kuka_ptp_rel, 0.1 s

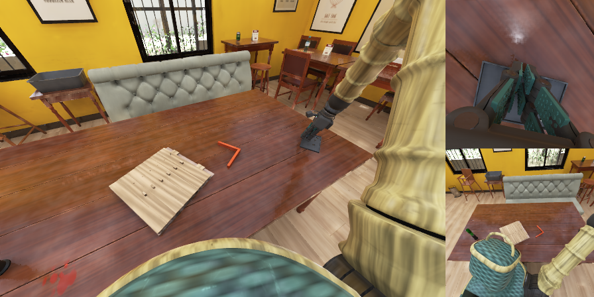R joints 143 20 -32 101 29 -41 73, 665 -595 37, 16 18 -97, 74 -67 -1, 6. Torso joints 459. Base. Camera 132 -18 552, 71 -14 -69, -20 -98 0

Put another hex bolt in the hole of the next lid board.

PTP_REL {A1 1.37, A2 -0.55, A3 0.25, A4 0.73, A5 0.02, A6 -0.71, A7 -0.05}
GRIP(0.3)
